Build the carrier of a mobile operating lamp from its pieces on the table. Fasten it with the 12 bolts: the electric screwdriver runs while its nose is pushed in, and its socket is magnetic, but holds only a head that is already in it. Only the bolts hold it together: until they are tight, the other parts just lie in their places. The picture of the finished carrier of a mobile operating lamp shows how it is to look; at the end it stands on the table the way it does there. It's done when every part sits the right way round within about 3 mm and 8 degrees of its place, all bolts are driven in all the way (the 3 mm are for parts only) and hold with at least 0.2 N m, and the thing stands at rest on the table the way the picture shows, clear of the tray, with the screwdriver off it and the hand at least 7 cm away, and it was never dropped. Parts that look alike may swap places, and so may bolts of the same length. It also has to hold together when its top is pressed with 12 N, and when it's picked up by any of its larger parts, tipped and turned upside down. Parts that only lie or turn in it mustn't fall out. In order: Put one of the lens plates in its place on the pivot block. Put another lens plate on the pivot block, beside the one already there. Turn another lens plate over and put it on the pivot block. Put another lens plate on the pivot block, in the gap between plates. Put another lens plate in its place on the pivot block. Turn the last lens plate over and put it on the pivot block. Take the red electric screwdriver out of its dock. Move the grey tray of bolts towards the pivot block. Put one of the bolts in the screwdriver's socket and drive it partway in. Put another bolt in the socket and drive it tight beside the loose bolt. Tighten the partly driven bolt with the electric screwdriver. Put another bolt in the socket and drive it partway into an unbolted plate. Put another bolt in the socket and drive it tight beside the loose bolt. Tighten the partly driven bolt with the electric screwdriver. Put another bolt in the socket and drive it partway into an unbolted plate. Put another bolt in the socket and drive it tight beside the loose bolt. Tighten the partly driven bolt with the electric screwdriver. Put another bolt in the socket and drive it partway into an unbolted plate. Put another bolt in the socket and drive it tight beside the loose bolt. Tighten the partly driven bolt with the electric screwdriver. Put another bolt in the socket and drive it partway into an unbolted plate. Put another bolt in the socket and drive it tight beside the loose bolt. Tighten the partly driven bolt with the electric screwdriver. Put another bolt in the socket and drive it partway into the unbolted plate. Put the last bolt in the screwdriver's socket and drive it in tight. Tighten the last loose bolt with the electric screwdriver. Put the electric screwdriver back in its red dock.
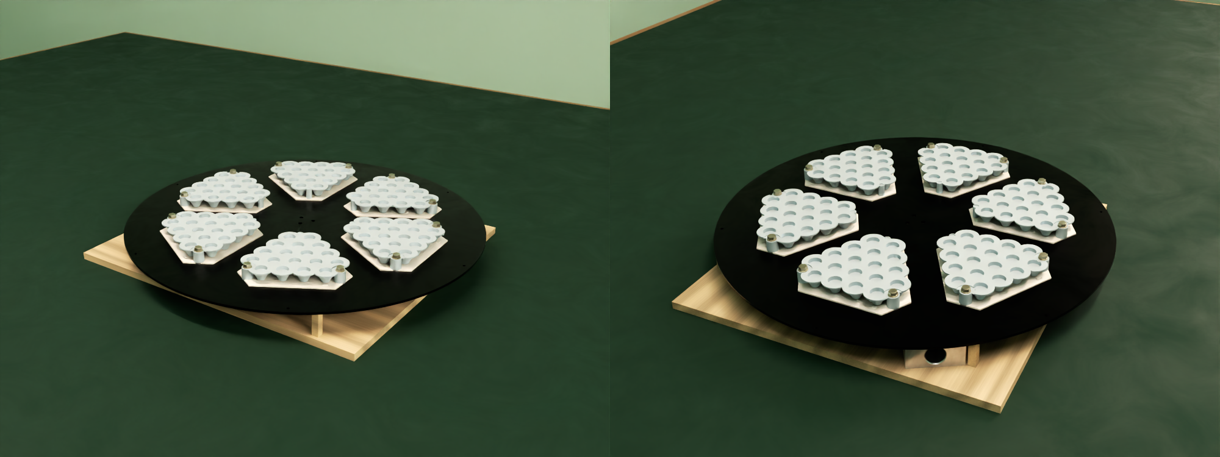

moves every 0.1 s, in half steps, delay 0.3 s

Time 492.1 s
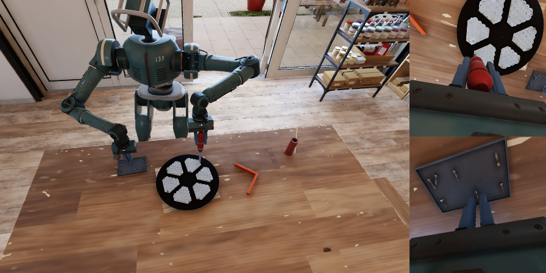C549 R408743417500600500401500484009e343687455 L501699411505597475402500478029e555634473

R498514500
R498514500 L500508500
R500512500
hold
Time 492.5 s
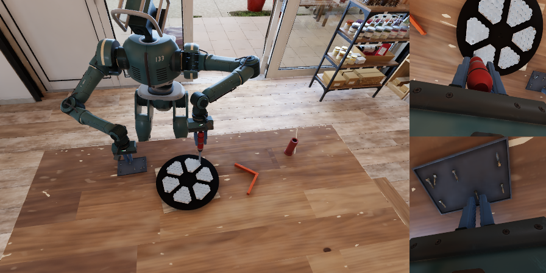C549 R408744417500600500401500483009e343687455 L501699411505596474402499478029e555634473

R502502500
R502502500500500500503
R502502500500500500503 L500506502
R500502498500500500495
